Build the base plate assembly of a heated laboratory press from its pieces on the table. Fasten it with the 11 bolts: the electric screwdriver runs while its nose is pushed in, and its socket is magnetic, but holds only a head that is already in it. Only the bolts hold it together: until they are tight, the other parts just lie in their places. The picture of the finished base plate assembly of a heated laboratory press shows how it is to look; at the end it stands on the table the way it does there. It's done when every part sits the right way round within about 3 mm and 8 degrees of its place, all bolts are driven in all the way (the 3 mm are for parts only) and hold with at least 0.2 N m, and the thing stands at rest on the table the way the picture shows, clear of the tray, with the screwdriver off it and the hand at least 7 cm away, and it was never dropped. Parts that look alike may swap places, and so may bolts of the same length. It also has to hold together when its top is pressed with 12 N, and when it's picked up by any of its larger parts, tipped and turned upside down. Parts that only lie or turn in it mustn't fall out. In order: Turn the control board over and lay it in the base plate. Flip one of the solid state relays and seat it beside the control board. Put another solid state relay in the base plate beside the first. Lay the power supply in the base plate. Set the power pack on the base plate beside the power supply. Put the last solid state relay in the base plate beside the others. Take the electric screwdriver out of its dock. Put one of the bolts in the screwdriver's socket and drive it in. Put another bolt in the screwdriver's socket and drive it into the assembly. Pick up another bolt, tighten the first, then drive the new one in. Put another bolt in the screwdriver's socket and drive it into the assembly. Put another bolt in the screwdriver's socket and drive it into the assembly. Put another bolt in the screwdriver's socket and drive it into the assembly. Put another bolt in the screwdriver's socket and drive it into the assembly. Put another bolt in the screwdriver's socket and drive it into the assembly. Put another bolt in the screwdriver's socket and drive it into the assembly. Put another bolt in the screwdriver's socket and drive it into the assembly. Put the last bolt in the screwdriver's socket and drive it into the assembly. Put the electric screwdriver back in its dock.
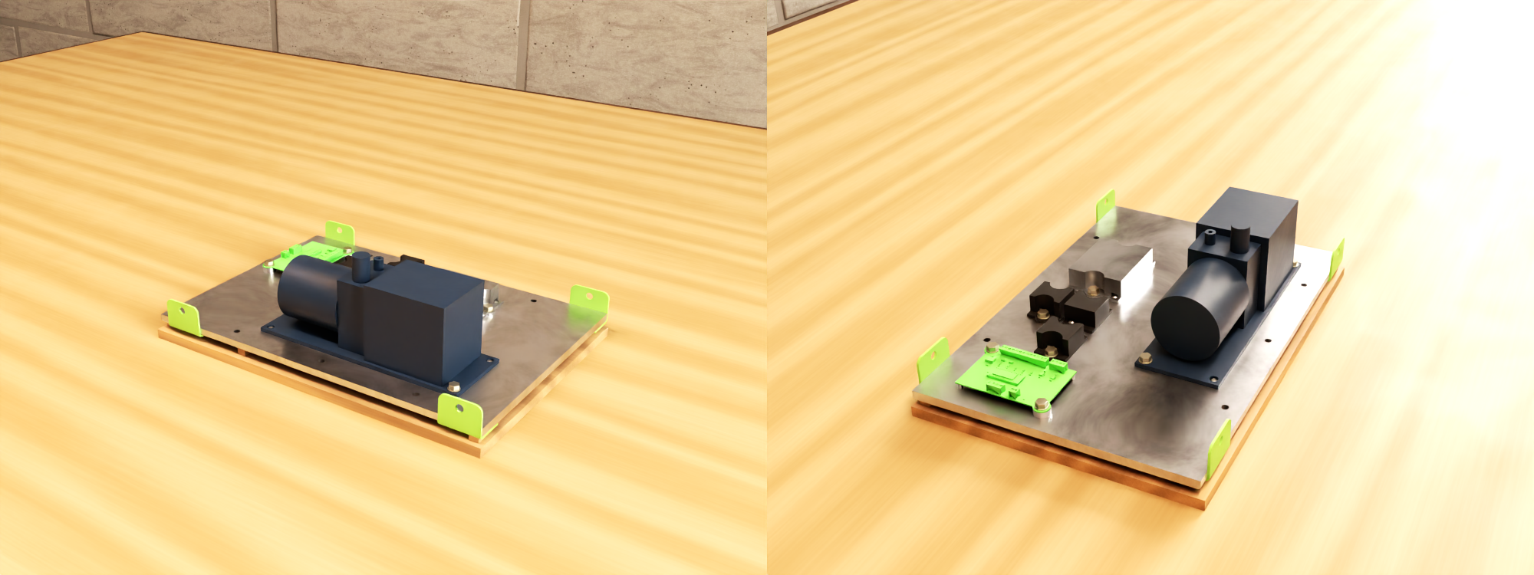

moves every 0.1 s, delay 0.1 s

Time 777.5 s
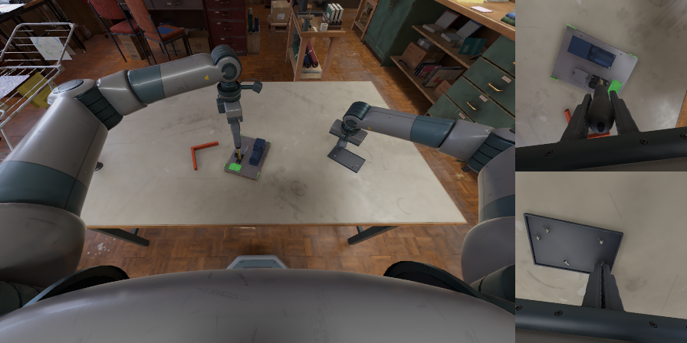C557 R594658386521594527421500561002e632571305 L474621366500600500524500403034e397561331 E499556

R499475499 L499485499
R499468499 L498476499
R499468499 L498467499
R499474498 L498465499
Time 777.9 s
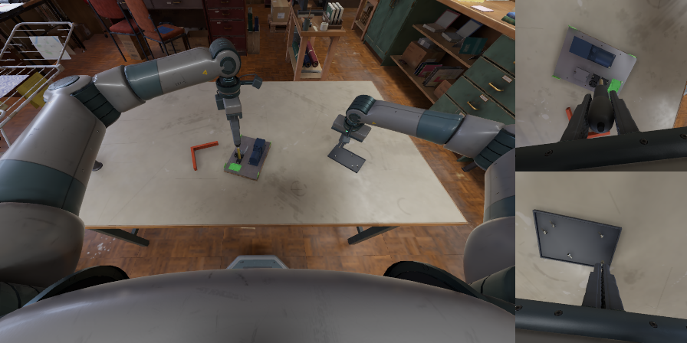C557 R605653390521594527421500561002e644571308 L485619371500600500524500403034e408561336 E499556

R499484498 L499472499
L500479500
L500488499
hold
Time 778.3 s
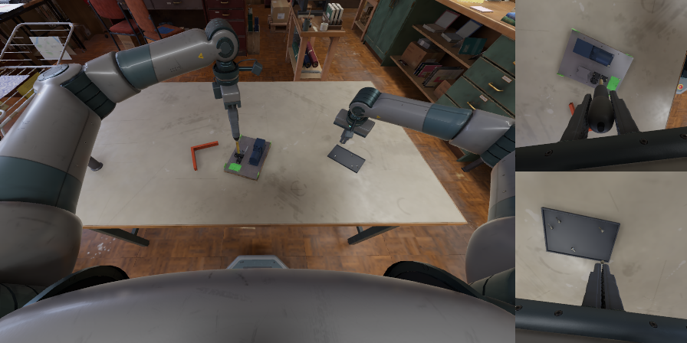C557 R604648390521594527421500561002e645568308 L484611371500600500524500403034e408556337 E499556

hold
hold
hold
L499498499
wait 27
R497497498499501502500 L499492498
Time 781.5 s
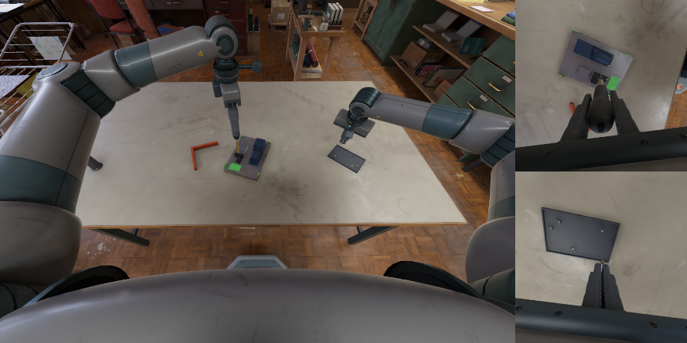C557 R604648390521594527421500561002e645568308 L485610371500600500524500403034e408555337 E499556

R492495496498501504500 L500483498
R484494493496503509500 L505470498500499500500e506473503
R476494490494504513500e498500503 L513460498500498500500e513462504
R470495487491506517500 L528461497500495500500
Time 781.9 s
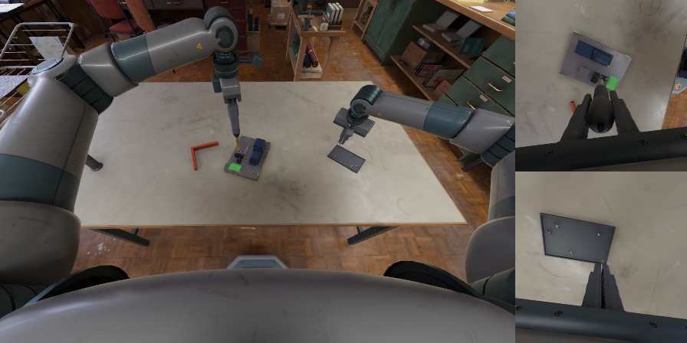C557 R602647389516596523422497563002e645568308 L485604371500600499524500403034e409553337 E499557

R467498486490506519500 L545472495500492500500
R466497487489506520500 L557483495500489500500
R465498487489506520500 L563490495501488500500
R465498486488506520500 L565494495501488499500
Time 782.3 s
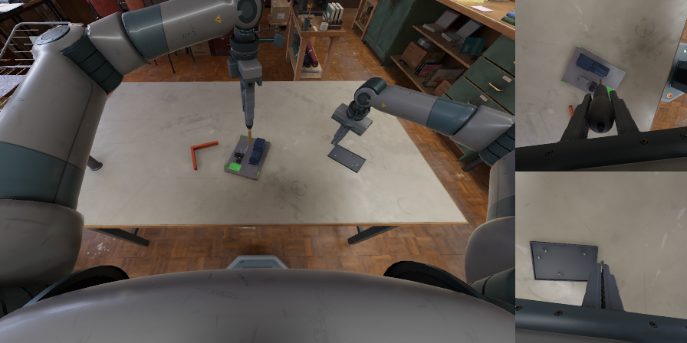C557 R588648387495599511428489568002e643569312 L498596372499600499535499406034e418543341 E499556

R465497486487506519500 L565494494501489499500
R465496486487506519500 L565493494501489499500
R466495487487506519500 L565492495501488499500
R466495486487507519500 L562492496501489499500
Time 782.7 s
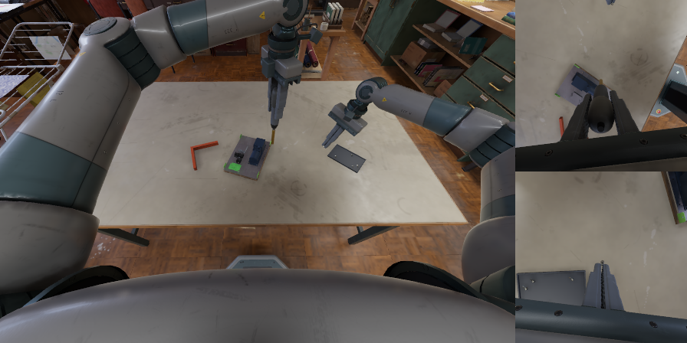C557 R577647383474597497436485575002e641572313 L520595370500600499547499412034e438541344 E499556

R465495486486506519500 L556493495501490499500
R465495486486506518500 L544495495501492499500
R465494487485505518500 L530496496501494499500
R465493487485505517500 L517501498
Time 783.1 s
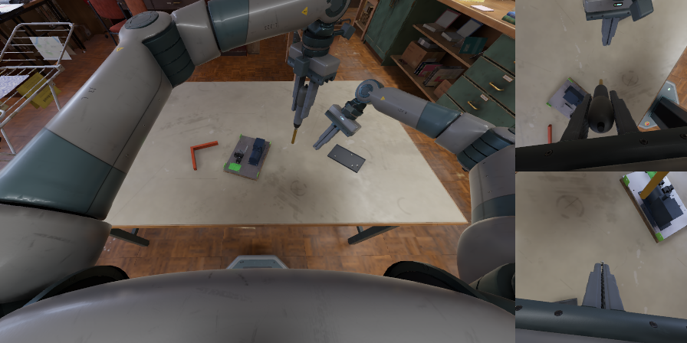C557 R565646378453587485445485582002e638577314 L538594370500600500557500418034e457539343 E499556

R465492487485505517500 L507507499
R466493487484505517500 L502512499
R467493487484505517500 L500513498
R469494488485504516500 L499510498
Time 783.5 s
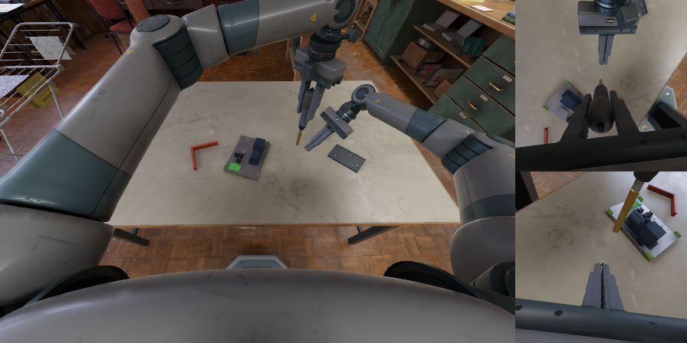C557 R554644374436572473452491588002e634583315 L542596370501600500558500419034e461540343 E499556

R472494489486503515500 L499506498
R477494490489502512500 L499502499
R483496492492502508500 L499500498
R490497495495501505500
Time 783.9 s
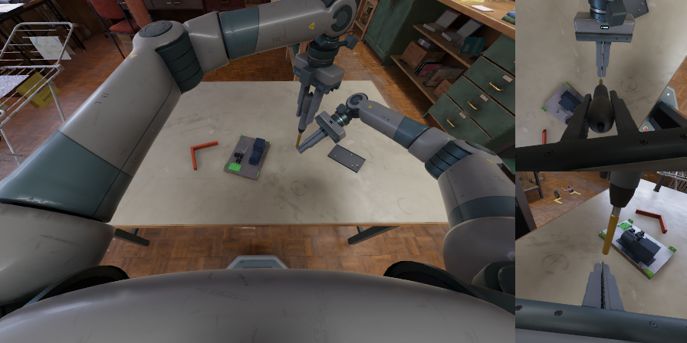C557 R545642371425556465457498590002e630590316 L542599369501600500558500419034e461542343 E499556

R495498497 L499499498
L498499499
hold
L498499499
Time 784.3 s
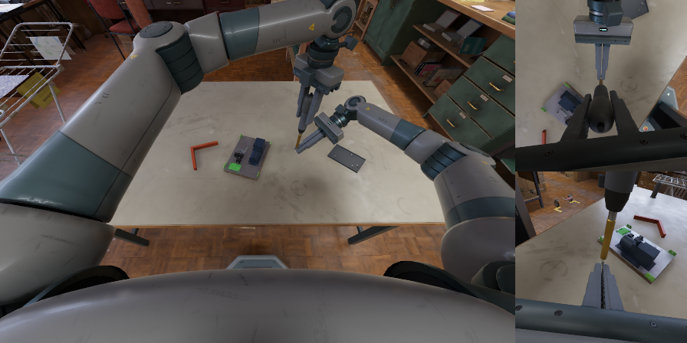C557 R544642370423552464457499590002e628591317 L542600369501600500558500419034e461542343 E499556

hold
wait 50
L500498499500499500500
L500499499
L500501499500498501500
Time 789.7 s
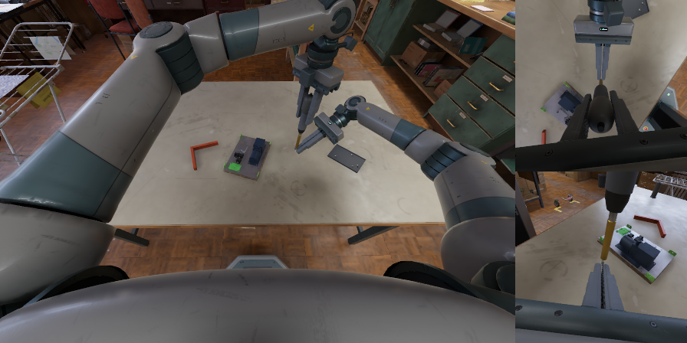C557 R544642370423553464457499590002e629591317 L542600369501600500559500419034e461542343 E499556

L500502499500497501500
L500502499500497501500
L499501499500497500500
L499501498500498500500
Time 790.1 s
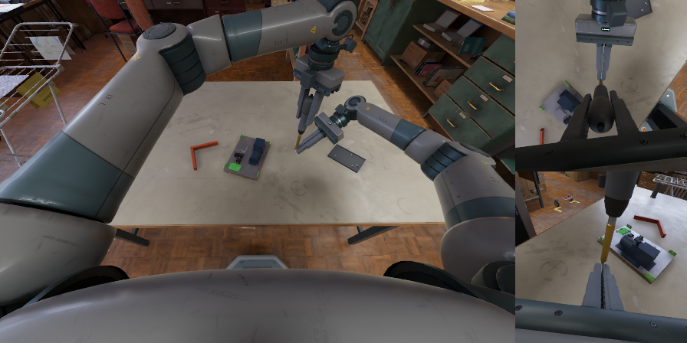C557 R544642370423553464457499590002e628591317 L542601370499600500561500421034e462543343 E499556

L499501498
L499501499500499500500
L499500500
hold
